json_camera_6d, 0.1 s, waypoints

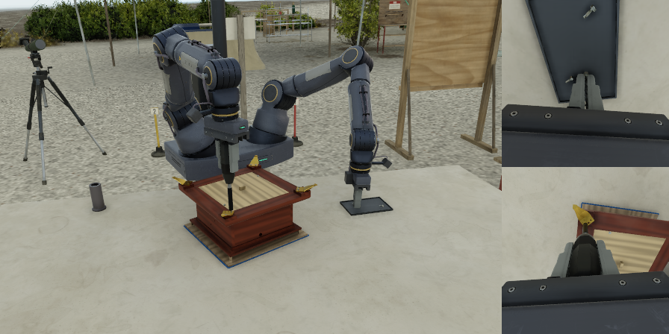R -56 -5 1029, 4 93 37, -72 -23 66, 31. L 354 123 1393, 1 93 37, -1 37 -93, 2. Base. Camera 659, -3 -93 -37
{"right": {"position": [-0.056, -0.005, 1.029], "rotation": [-0.695, 0.289, -0.659, -0.718, -0.233, 0.655], "gripper": 0.031}, "left": {"position": [0.354, 0.123, 1.393], "rotation": [1.000, -0.001, -0.015, -0.014, 0.371, -0.929], "gripper": 0.002}, "base": [0.000, 0.000, 0.000]}

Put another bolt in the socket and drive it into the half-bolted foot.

{"right": {"position": [-0.056, -0.002, 1.029], "rotation": [-0.695, 0.293, -0.657, -0.718, -0.231, 0.656], "gripper": 0.021}, "left": {"position": [0.355, 0.118, 1.391], "rotation": [0.999, -0.011, 0.040, 0.042, 0.364, -0.931], "gripper": 0.002}, "base": [0.000, 0.000, 0.000]}
